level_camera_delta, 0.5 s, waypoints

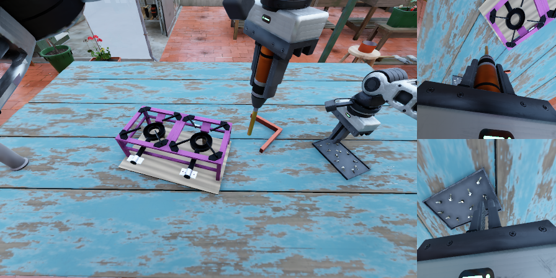R 426 434 368, 1 100 -1, -13 1 99, 8. L 102 177 281, 1 100 0, -38 0 93, 34. Base. Head 0 50. Camera 466, 0 77 64, 100 0 0

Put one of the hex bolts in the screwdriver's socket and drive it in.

R501517499500500500501 L500499499501500501490 B500500500
